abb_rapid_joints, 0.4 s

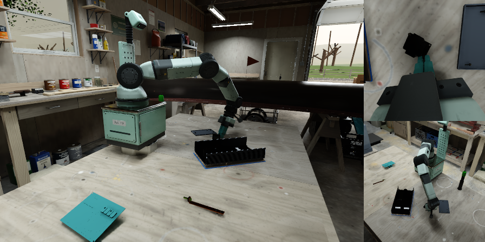R joints -31 78 31 67 -36 69 -165, 356 337 19, -24 -30 -92, -78 62 0, 6. Camera 613 -800 418, -40 88 -26, 91 42 1
MoveAbsJ [-30.7,77.6,31.0,66.8,-35.8,68.6,-164.5], vmax, fine, tool0;
g_MoveTo 6.0;

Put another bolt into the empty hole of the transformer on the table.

MoveAbsJ [-30.5,77.8,31.0,66.3,-35.9,68.8,-164.9], vmax, fine, tool0;
g_MoveTo 0.4;
